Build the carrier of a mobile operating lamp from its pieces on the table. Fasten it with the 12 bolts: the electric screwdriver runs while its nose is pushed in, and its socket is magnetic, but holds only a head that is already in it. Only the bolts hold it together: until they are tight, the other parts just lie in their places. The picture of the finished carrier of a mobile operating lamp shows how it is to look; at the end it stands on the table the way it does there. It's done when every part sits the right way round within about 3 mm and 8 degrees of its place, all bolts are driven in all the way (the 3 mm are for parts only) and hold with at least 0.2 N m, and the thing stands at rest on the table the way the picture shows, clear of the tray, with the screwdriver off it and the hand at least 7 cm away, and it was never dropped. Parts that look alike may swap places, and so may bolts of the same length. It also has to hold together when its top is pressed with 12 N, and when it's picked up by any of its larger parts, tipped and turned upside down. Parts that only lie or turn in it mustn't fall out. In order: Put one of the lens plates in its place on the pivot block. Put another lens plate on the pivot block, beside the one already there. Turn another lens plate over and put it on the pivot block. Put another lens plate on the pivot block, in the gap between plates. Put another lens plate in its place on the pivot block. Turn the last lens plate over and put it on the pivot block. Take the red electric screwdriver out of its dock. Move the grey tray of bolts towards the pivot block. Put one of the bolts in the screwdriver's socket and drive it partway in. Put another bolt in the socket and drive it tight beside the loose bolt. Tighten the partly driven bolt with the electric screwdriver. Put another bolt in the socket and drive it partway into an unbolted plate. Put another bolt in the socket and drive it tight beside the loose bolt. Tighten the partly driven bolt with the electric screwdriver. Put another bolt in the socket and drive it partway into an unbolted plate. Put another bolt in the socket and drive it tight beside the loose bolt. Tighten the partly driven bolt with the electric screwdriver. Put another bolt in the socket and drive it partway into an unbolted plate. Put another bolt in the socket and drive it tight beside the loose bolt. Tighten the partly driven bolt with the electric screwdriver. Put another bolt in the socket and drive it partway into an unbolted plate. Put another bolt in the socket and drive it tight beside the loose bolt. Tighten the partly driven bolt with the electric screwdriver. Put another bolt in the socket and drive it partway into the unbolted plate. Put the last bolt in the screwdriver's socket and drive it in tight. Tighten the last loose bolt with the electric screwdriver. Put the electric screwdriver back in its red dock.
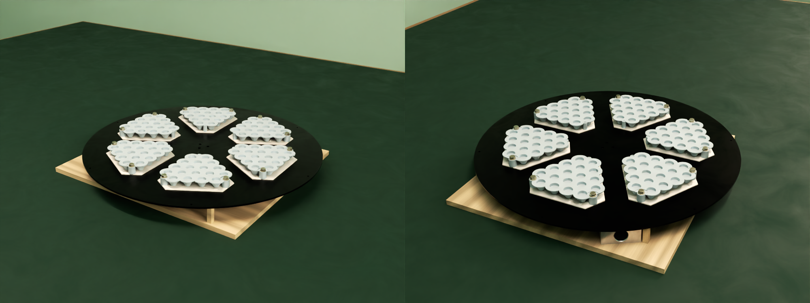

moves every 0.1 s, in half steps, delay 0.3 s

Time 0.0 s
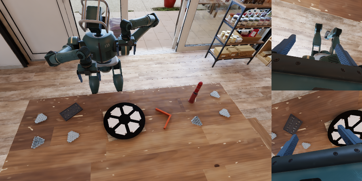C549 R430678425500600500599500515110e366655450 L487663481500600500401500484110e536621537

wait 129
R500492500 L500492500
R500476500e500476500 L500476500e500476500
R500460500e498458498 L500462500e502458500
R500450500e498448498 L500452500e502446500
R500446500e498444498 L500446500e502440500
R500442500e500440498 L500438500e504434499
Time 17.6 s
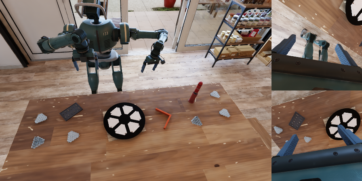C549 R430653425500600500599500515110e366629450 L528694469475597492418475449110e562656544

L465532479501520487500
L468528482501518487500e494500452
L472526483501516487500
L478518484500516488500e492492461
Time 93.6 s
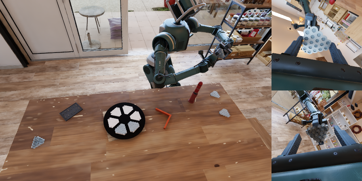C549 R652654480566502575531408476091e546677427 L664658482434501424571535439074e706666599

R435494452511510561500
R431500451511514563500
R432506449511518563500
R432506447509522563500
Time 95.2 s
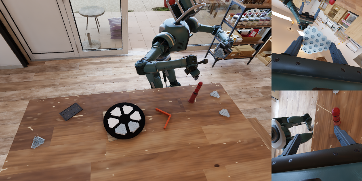C549 R605676443537583542541526413091e515654434 L664658483434501425571535439074e706666600

R485588485487554535500
R483586485485556534500
R480582482482556532500
R482576483483552528500e516508490
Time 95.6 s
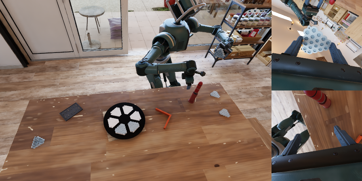C549 R602693440524593528501528404091e515655434 L664658483434501425571535439074e706666600

R483570487484548522500
R486554493485538515500
R489536496490526510500
R495518497493514506500
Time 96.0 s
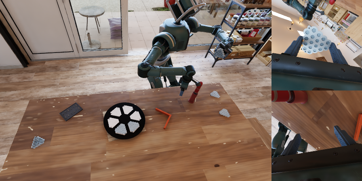C549 R598713436507599508453510412091e518658432 L664658483434501424571535439074e706666600

L500500500
hold
hold
hold
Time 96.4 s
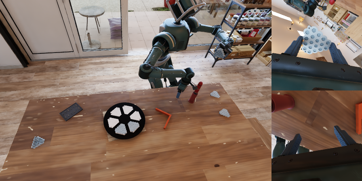C549 R596720435500600500438500421091e520660431 L664658483434501425571535439074e706666600

hold
B499497494
B496491483
B492484471
B488478460
B486474451
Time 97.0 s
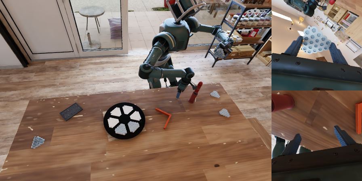C549 R595720435500600500438500422091e519660431 L664658483434500425571535438074e706666599

R498500500 B484470444
B483468440
B483468438
B483469440
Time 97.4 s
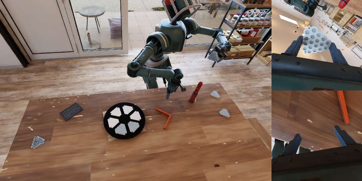C549 R572720431500600500429500429091e497660436 L646658470426500433563535430074e701666581

B484471444
B486474451
B489479460
B492485471
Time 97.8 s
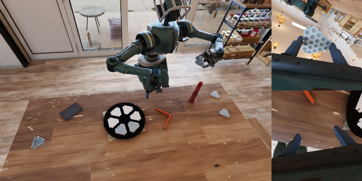C549 R534720430500600500417500444091e461660449 L614658455415501448549535420074e689666553

B496491483
B499496493
B500495492
B500490482
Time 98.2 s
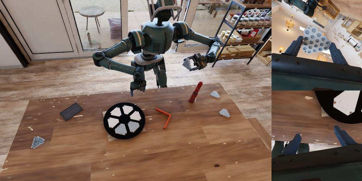C549 R511720433501600500411501454091e439660462 L593658448409501458539535415074e678666536

B499482469
B499476459
B498472451
B498469446
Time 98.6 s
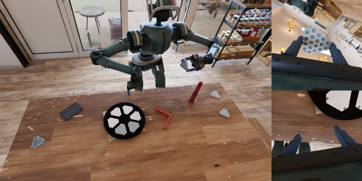C549 R503720434500600500409500458091e434660465 L586658446407500462535535413074e675666531

B498466442
B498465441
B498467442
B498469445
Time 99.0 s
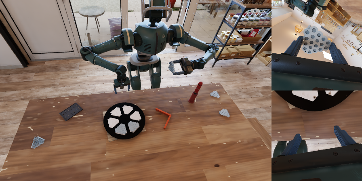C549 R476720438500600500404500471091e412660478 L560658437403500476523535409074e661666509

B498472450
B498476458
B499482468
B500488478
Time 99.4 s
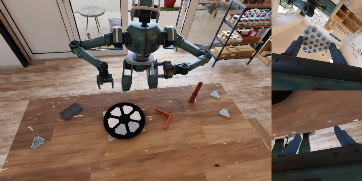C549 R444720447500600500401500489091e388660498 L526658432400501494506535406074e638666484

B500494489
hold
hold
hold
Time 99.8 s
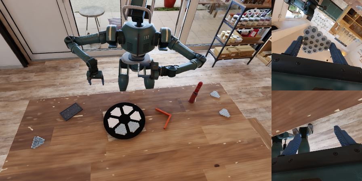C549 R427720455501600500400501498091e376660512 L508658432400501503497535406074e624666472

hold
hold
hold
hold
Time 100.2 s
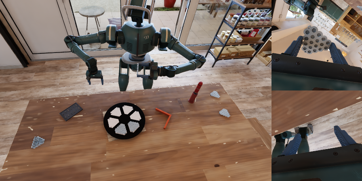C549 R426720456500600500400500499091e376660512 L506658432400501504496535406074e623666472

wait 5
L498506498499500496500
L495516495496500491500
L490534490492502479500
L482560483489502466500
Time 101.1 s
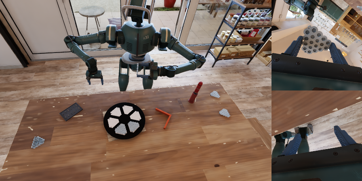C549 R426720456500600500400500499091e376660512 L506658432400501505496535406074e623666472

L477580476484504452500
L477596470482506442500
L477602466481506437500
L474604465479508437500e425428446
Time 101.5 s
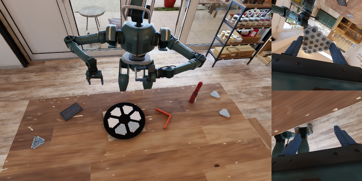C549 R426720456500600500400500499091e376660512 L503668429402521505501528404073e621662468

L476606464480512435500
L478610464481516430500
L482608463483516430500
L482600465486518433500
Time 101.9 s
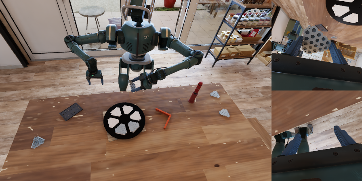C549 R426720456500600500400500499091e376659512 L497690422422563505503511401074e608648458

L486594470489518437500
L486590474492518440500
L485584479494516450500
L486574482496512462500
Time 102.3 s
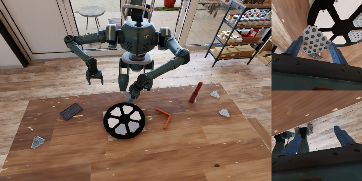C549 R426720456500600500400500499091e376659512 L494714414464593503492500400074e581640448

L489556488497508476500
L493534497500504490500
L496518501502502498500
L498508502
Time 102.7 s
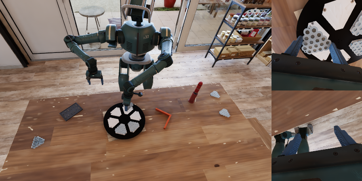C549 R426720456500600500400500499091e376659512 L491729409495600500482500402074e553647447

hold
hold
hold
hold
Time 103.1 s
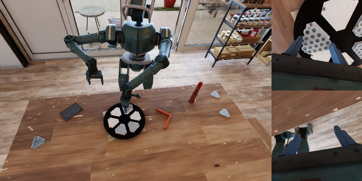C549 R426720456500600500400500499091e376659512 L490734408501600500480500402074e548651448

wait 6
L500502500
L500508498
L500514498
L502520502
L502524502
L502520500
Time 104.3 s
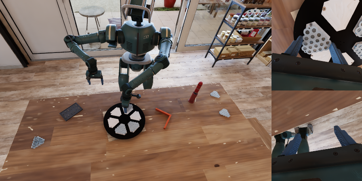C549 R426720456500600500400500499091e376659512 L490735408500600500480500402074e548651448

L500514498
L500508500
L500504500
hold
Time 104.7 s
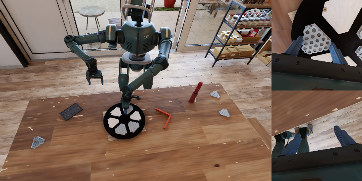C549 R426720456500600500400500499091e376659512 L491739408500600500480501402074e548654448

L500502500500500500500
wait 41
L500502500500500500514
L500502500500500500510
hold
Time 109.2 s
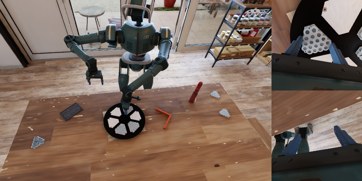C549 R426720456500600500400500499091e376659512 L491740408500600500480500402074e547655448

hold
L500496500
L500490500
L500480498
